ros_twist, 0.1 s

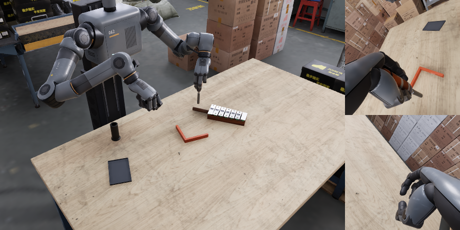R 536 -230 312, 1 0 -100, 98 21 1, 3, tips 17 32 108, 25 60 109, 6 44 75, -13 41 67. L 499 152 243, 0 1 -100, -50 87 0, 21, tips 17 -26 123, 25 -63 125, 6 -64 125, -14 -43 56. Base. Camera 1246 -891 991, -53 60 -59, 75 66 -1

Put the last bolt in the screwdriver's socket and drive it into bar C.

right_twist: {linear: {x: 0.080, y: 0.150, z: -0.139}, angular: {x: 0.05, y: -0.07, z: 0.21}}
right_gripper: {position: 0.003}
right_thumb: {thumb_x: 0.000, thumb_y: 0.000, thumb_z: 0.000}
right_index: {index_x: 0.000, index_y: 0.000, index_z: 0.000}
right_middle: {middle_x: 0.000, middle_y: 0.000, middle_z: 0.000}
right_ring: {ring_x: 0.000, ring_y: 0.000, ring_z: 0.000}
left_twist: {linear: {x: 0.000, y: 0.000, z: 0.000}, angular: {x: 0.00, y: 0.00, z: 0.00}}
left_gripper: {position: 0.006}
left_thumb: {thumb_x: 0.000, thumb_y: 0.000, thumb_z: 0.000}
left_index: {index_x: 0.000, index_y: 0.000, index_z: 0.000}
left_middle: {middle_x: 0.000, middle_y: 0.000, middle_z: 0.000}
left_ring: {ring_x: 0.000, ring_y: 0.000, ring_z: 0.000}
cmd_vel: {linear: {x: 0.000, y: 0.000}, angular: {z: 0.00}}
